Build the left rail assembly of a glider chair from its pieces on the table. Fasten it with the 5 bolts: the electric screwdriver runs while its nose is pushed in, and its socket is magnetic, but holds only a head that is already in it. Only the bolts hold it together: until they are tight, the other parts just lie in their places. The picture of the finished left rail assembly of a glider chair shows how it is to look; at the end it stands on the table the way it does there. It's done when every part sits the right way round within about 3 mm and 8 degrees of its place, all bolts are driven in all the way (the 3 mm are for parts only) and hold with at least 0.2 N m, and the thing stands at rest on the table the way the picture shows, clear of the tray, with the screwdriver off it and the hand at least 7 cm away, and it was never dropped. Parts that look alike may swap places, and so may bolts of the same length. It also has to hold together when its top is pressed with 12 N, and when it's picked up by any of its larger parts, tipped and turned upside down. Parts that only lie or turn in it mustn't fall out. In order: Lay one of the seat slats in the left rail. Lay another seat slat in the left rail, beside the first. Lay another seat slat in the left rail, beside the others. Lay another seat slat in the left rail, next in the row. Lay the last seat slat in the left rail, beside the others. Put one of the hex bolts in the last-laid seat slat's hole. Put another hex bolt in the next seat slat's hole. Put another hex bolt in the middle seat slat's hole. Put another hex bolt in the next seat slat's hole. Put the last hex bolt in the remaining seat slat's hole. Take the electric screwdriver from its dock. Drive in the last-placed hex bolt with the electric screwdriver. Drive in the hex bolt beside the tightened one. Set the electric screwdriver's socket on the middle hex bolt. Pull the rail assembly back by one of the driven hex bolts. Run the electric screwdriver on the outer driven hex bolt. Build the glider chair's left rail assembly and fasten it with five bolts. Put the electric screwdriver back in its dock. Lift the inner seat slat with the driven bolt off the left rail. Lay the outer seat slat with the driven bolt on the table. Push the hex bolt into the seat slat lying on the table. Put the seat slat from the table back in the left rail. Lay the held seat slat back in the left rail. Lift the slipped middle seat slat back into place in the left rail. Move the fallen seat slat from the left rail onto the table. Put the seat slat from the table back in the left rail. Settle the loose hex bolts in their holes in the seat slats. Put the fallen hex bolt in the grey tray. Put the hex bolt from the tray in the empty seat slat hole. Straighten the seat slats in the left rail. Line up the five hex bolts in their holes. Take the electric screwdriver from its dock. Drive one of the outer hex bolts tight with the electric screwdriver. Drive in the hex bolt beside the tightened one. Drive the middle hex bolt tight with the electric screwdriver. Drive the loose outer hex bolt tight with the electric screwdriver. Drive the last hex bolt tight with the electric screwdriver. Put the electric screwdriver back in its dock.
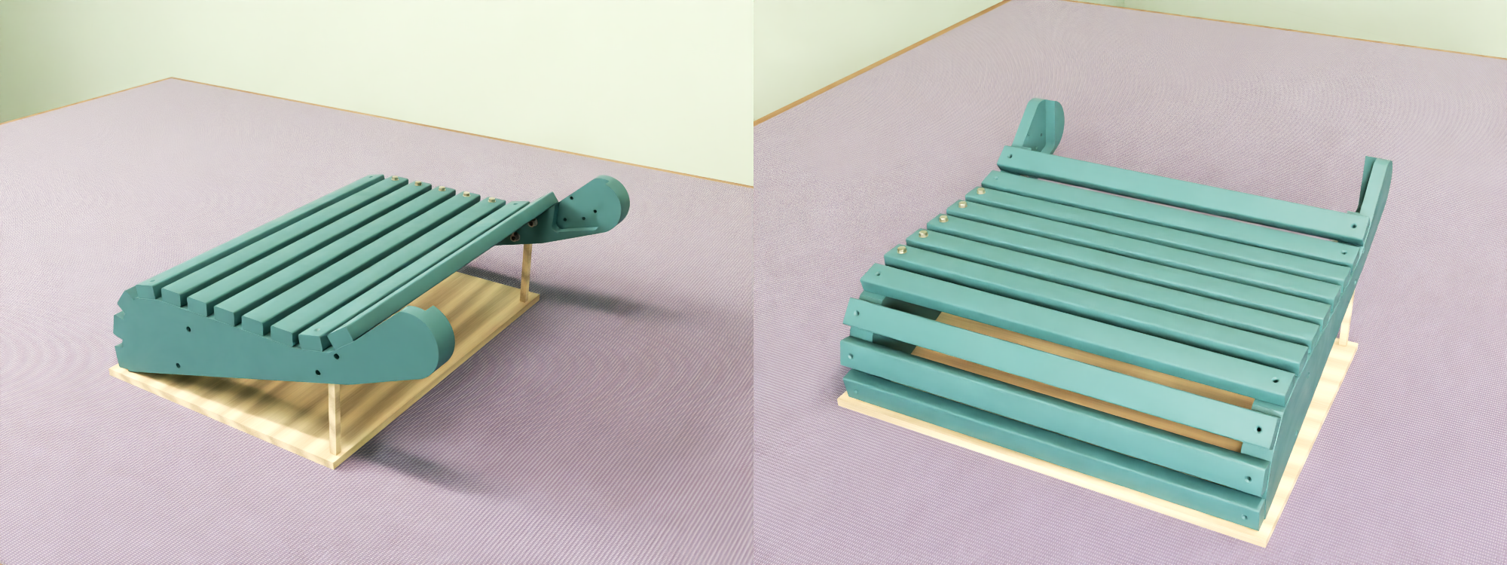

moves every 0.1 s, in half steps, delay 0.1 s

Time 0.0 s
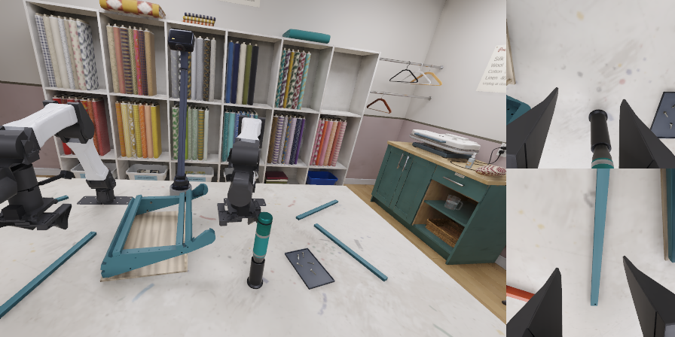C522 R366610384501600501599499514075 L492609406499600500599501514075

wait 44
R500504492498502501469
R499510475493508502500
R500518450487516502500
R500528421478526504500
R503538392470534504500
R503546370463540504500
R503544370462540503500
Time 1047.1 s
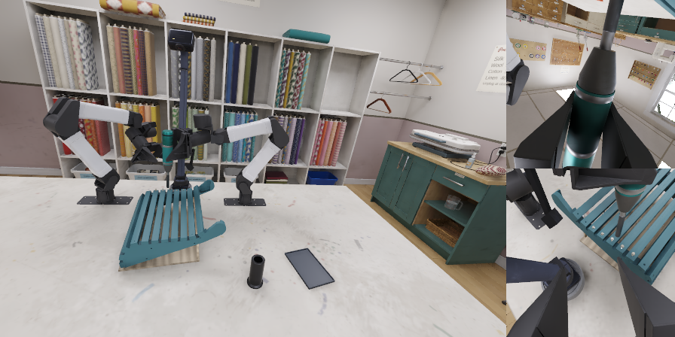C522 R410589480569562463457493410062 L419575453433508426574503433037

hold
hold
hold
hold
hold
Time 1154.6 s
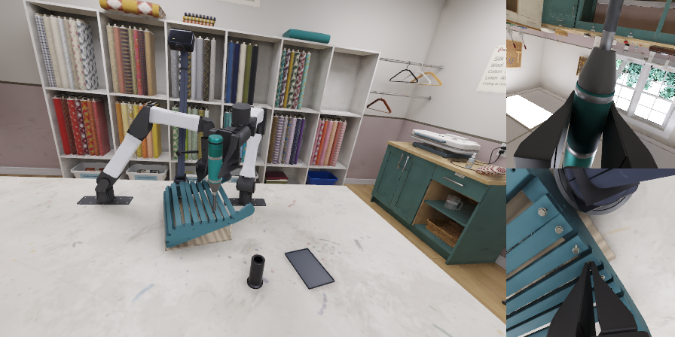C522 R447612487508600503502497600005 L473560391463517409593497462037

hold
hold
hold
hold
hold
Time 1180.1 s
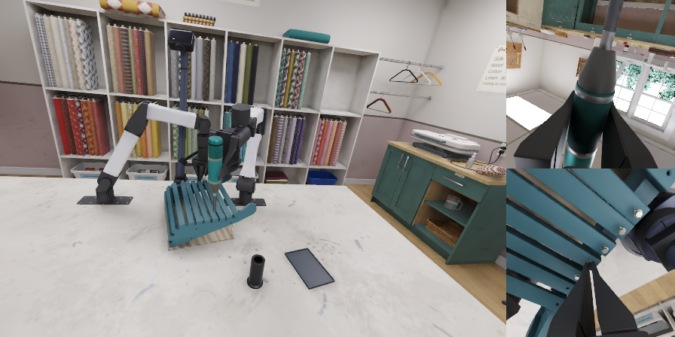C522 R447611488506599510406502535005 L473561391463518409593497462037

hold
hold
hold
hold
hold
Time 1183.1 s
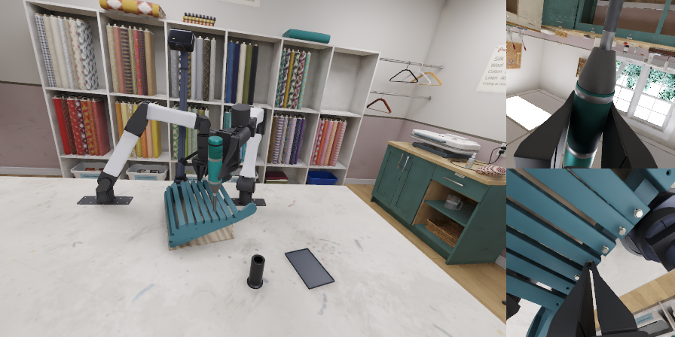C522 R447611488506599510406502535005 L473561391463518409593497462037

hold
hold
hold
hold
hold
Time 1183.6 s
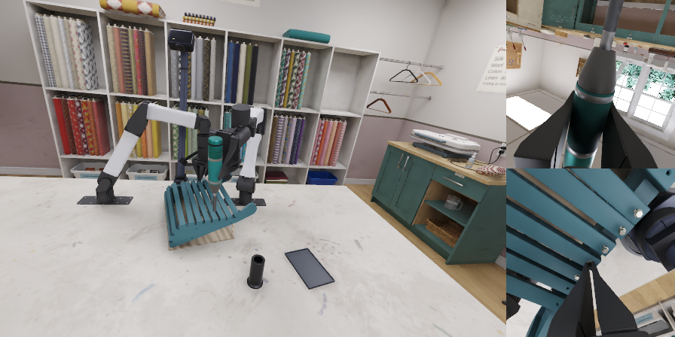C522 R447611488506599510406502535005 L473561391463518409593497462037

hold
hold
hold
hold
hold
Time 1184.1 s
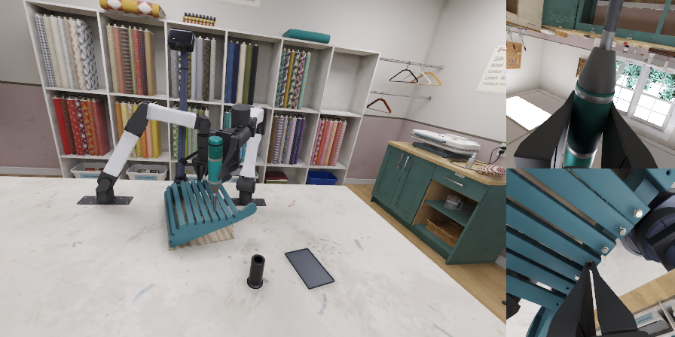C522 R447611488506599510406502535005 L473561391463518409593497462037

hold
R491510502500500506500
R489508486496502505500
R489506474492502506500
R489506461488502505500
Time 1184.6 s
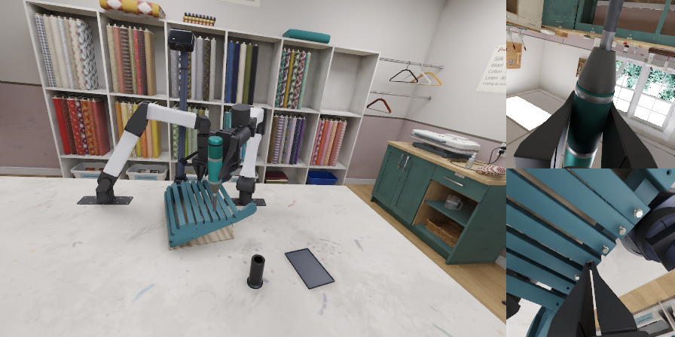C522 R447611488506599510406502535005 L473561391463518409593497462037

R489504453484504506500
R488504442479504506500
R487502431477506508500
R488502421473508507500
R487500411469508507500
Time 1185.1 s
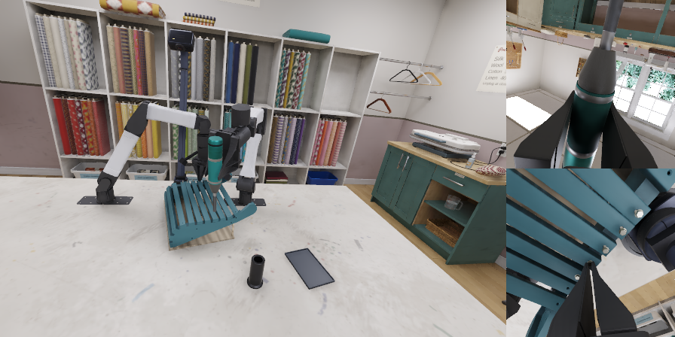C522 R447611487506599509406503534004 L473561391463518409593497462037

R486498400465510506500
R484496391460510507500
R485494381458510507500
R485494373
R488496365459510505500
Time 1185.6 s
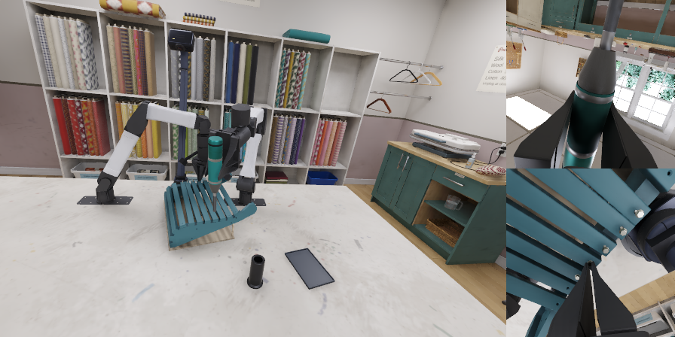C522 R447611487506600508406503534004 L473561391463519409593497462037

R489496359462508503500
R489496355
R488498350462506503500
R485498345461506505500
R484498341461506505500
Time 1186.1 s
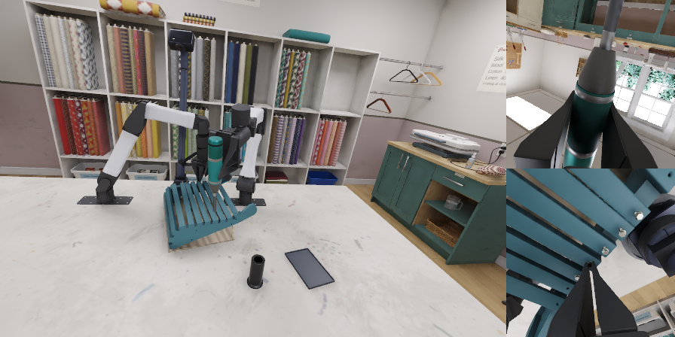C522 R447611484506599510406503534005 L473561391463519409593497462037

R482498336460506507500
R480498340460504507500
R478498350460502507500
R475498357460498507500
R474498361
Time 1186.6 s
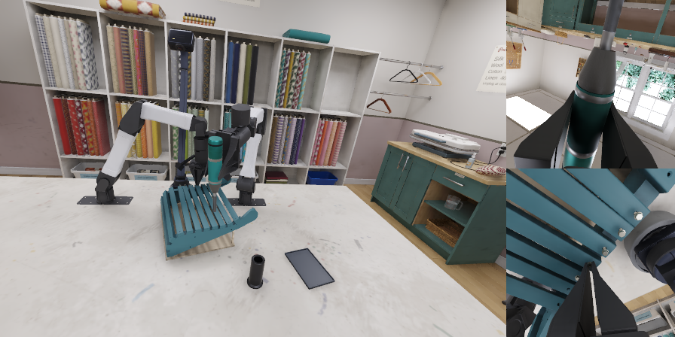C522 R447612475507599510406503534005 L473561391463519409593497462037

R474498361460498507500
R472498360460498507500
R470498360460498507500
R468498359
R467496359460498507500
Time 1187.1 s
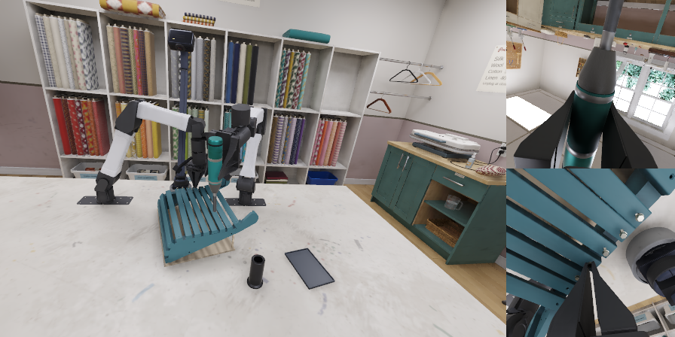C522 R446612469507599510405504530005 L473561391463519409593497462037

R466496361462498508500
R466496361462498508500
R465496363462498508500
R465498365462498508500
R466496367462496508500
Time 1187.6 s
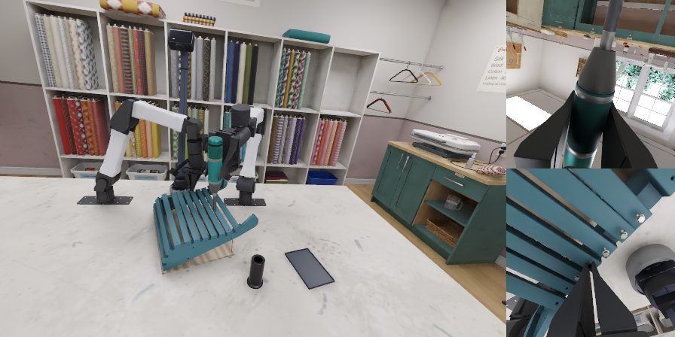C522 R444612462507599510403504525005 L473561391463519409593497462037

R466496367462496508500
R466496367462496508500
R464498366462496508500
R462496366462496508500
R462496366463496506500
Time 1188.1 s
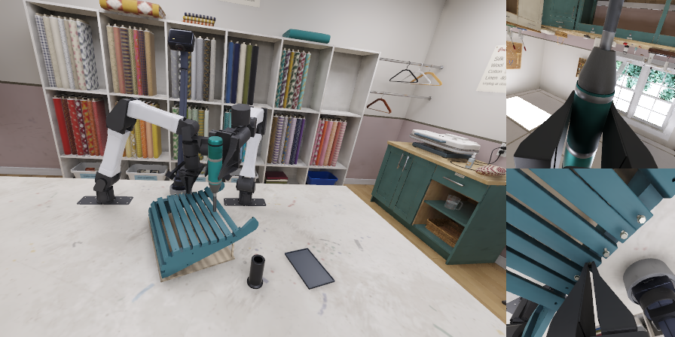C522 R442612456507599510402505520005 L473561391463519409593497462037

R464496368463496506500
R465496371463496506500
R467496378463496506500
R468496390465496506500
R468498411468496509500
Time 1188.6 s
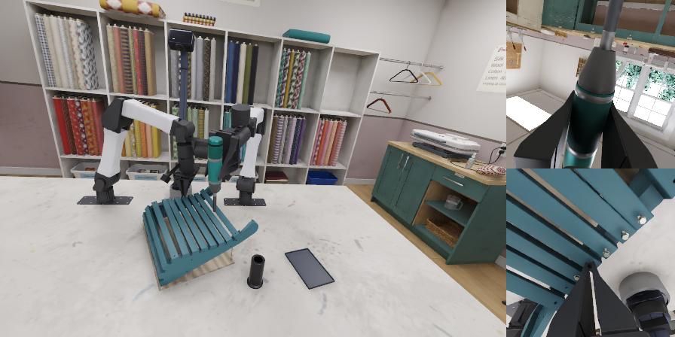C522 R440612449507599510401506514005 L473561391463519409593497462037

R468502430474498511500
R469504449480500513500
R468508466486502513500
R468510480494502513500
R469512493499502512500
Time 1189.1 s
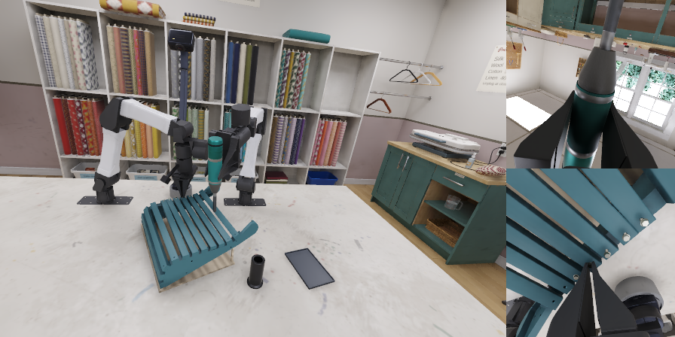C522 R439612448507599510401506509005 L473561391463519409593497462037

R469514499502502513500
R470514504
R470514502502502513500
R470514502
hold
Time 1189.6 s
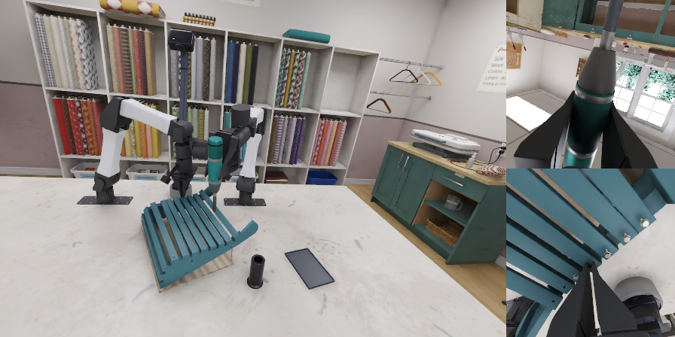C522 R439612448507599511400506508005 L473561391463519409593497462037

hold
hold
hold
hold
hold
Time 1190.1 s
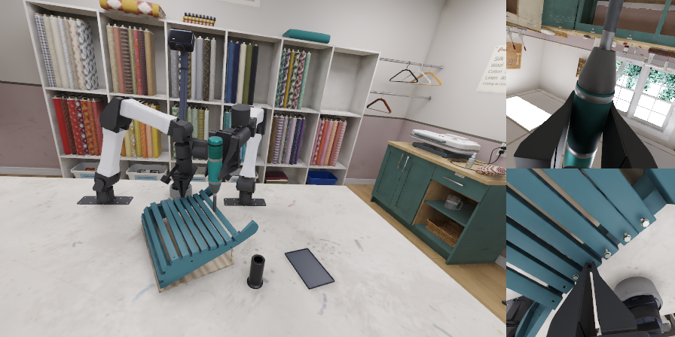C522 R439612449507599511400506508005 L473561391463519409593497462037

hold
hold
hold
hold
hold
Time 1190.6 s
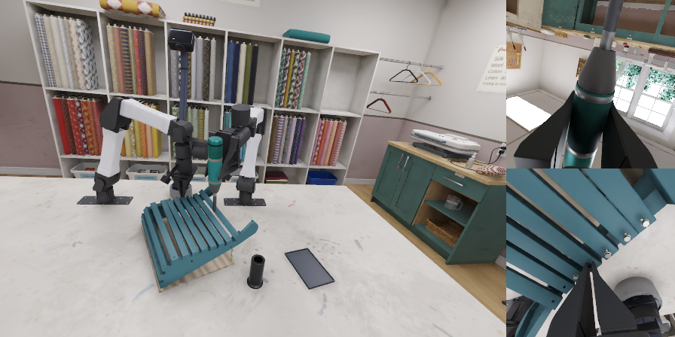C522 R439612449507599511400506508005 L473561391463519409593497462037

hold
hold
hold
hold
hold
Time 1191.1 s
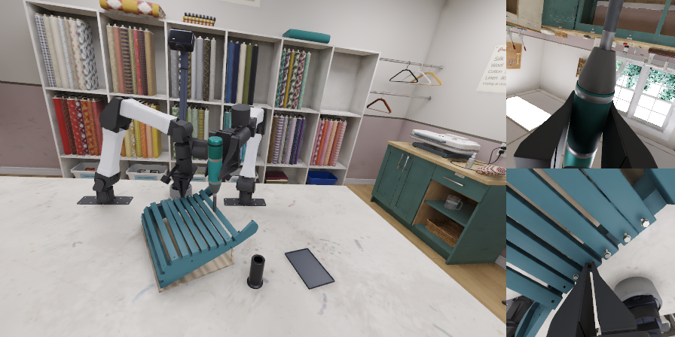C522 R439612449507599511400506507005 L473561391463519409593497462037

hold
hold
hold
hold
hold
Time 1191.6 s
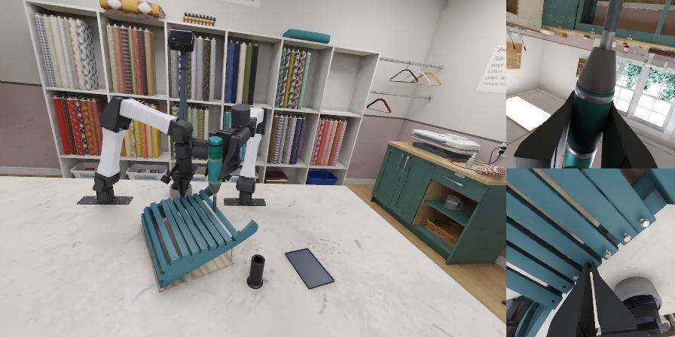C522 R439612449507599511400506507005 L473561391463519409593497462037

hold
hold
hold
hold
hold
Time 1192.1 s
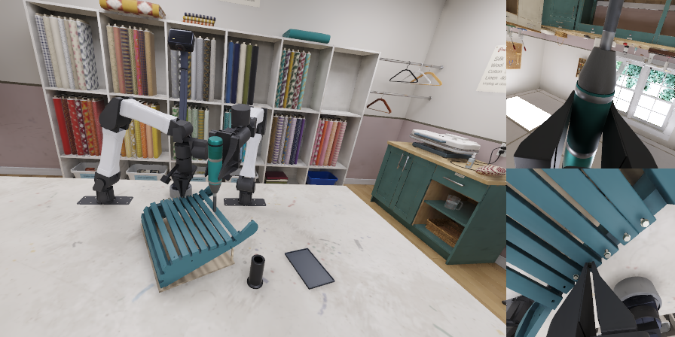C522 R439612449506599511400506507005 L473561391463519409593497462037

hold
hold
hold
hold
hold
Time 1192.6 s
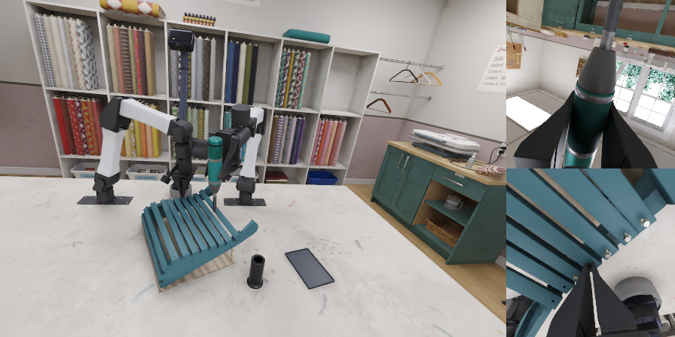C522 R439612449507599511400506507005 L473561391463519409593497462037

hold
hold
hold
hold
hold
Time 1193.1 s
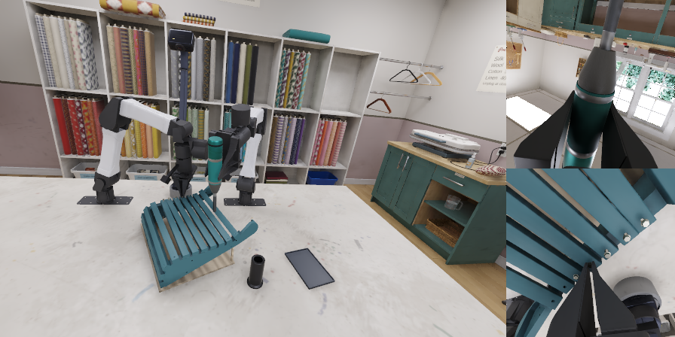C522 R439612449507599511400506507005 L473561391463519409593497462037

hold
hold
hold
hold
hold
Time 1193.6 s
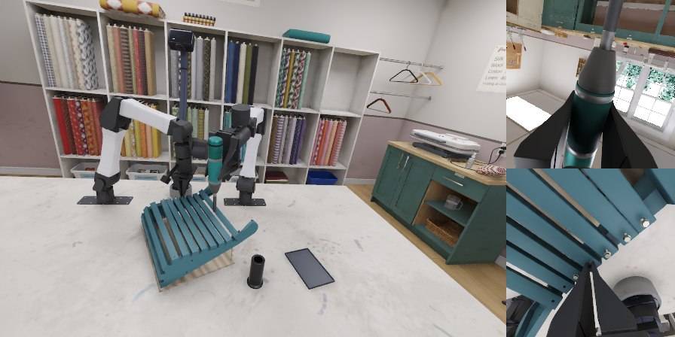C522 R439612449507599511400506507005 L473561391463519409593497462037

hold
hold
hold
hold
hold
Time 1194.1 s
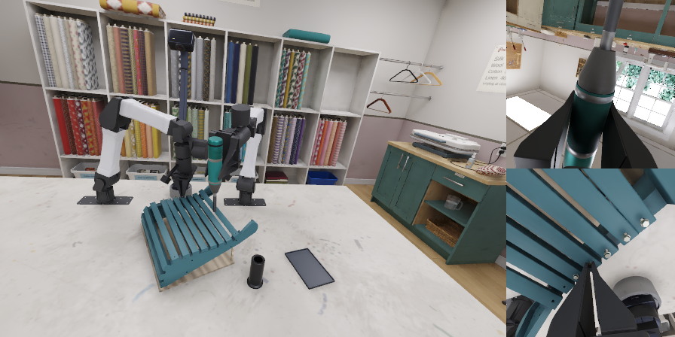C522 R439612449506599511400506507005 L473561391463519409593497462037

hold
hold
hold
hold
hold
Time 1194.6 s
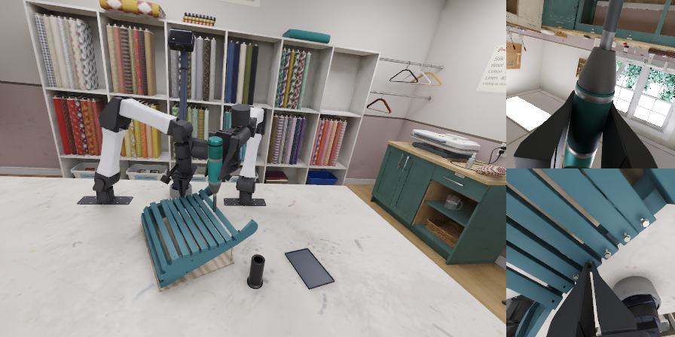C522 R439612449506599511400506507005 L473561391463519409593497462037

hold
hold
hold
hold
hold
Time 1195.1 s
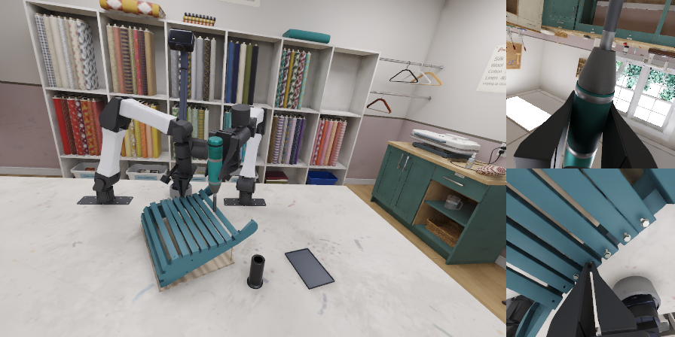C522 R439612449506599511400506507005 L473561391463519409593497462037

hold
hold
hold
hold
hold
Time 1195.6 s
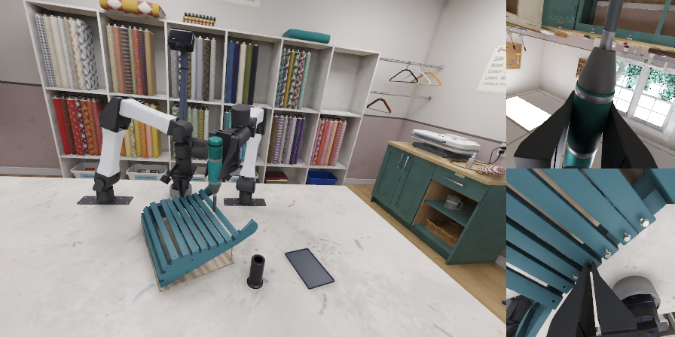C522 R439612449506599512400505507005 L473561391463519409593497462037

hold
hold
hold
hold
hold
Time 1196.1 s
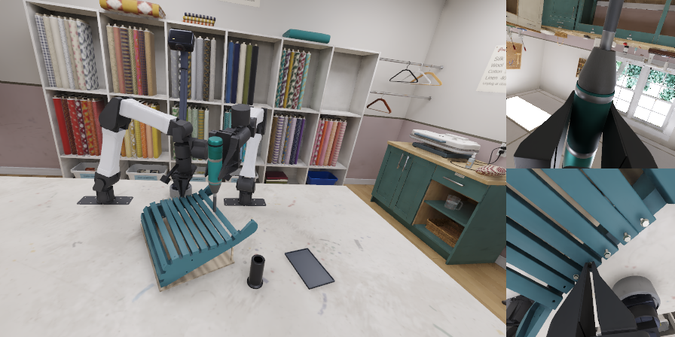C522 R438612449506599512400505507005 L473561391463519409593497462037

hold
hold
hold
hold
hold
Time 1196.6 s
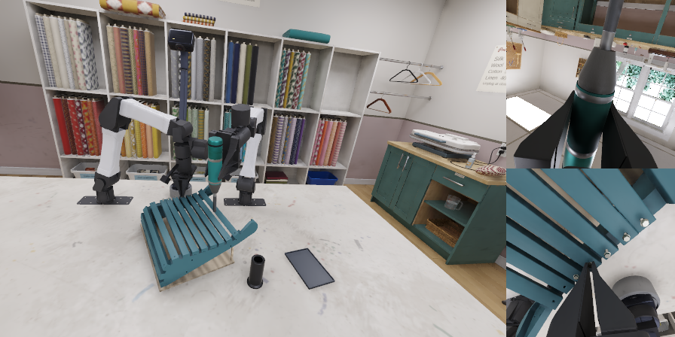C522 R438612449506599512400505507005 L473561391463519409593497462037

hold
hold
hold
hold
hold
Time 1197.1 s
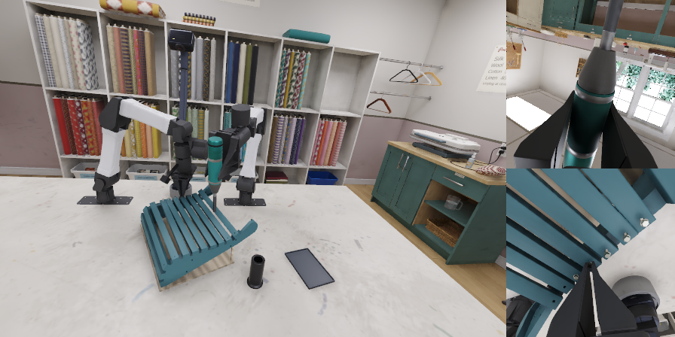C522 R438612449506599512400505507005 L473561391463519409593497462037

hold
hold
hold
hold
hold
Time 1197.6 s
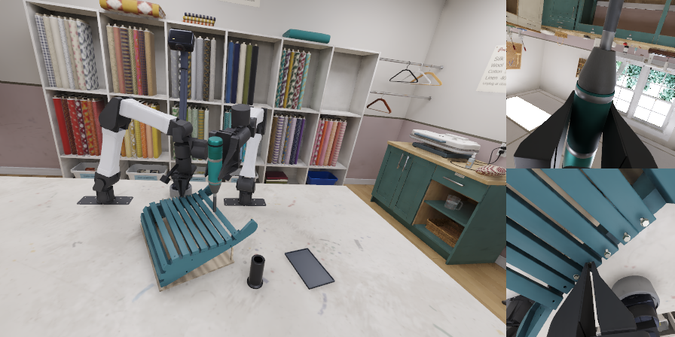C522 R438612449506599512400505507004 L473561391463519409593497462037

hold
hold
hold
hold
hold
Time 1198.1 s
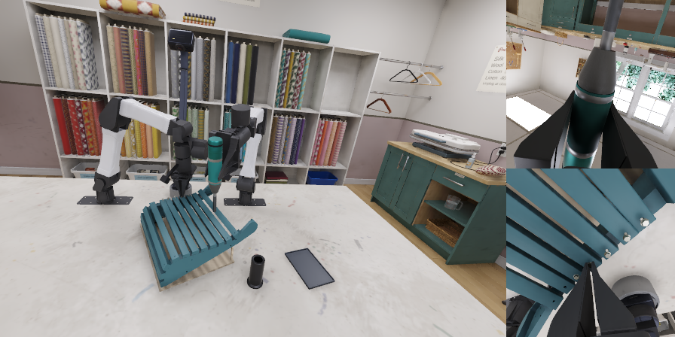C522 R438612449506599512400505507004 L473561391463519409593497462037

hold
hold
hold
hold
hold
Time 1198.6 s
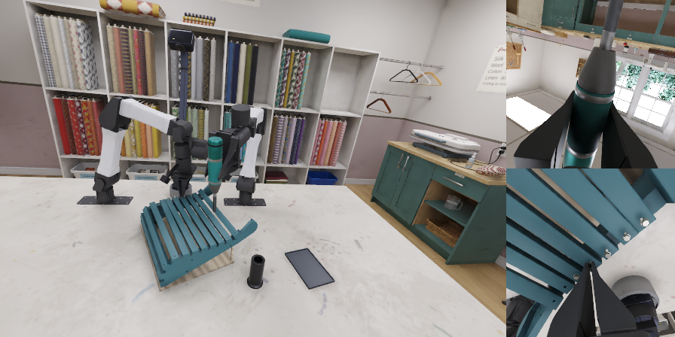C522 R438612449506599512400505507004 L473561391463519409593497462037

hold
hold
hold
hold
hold
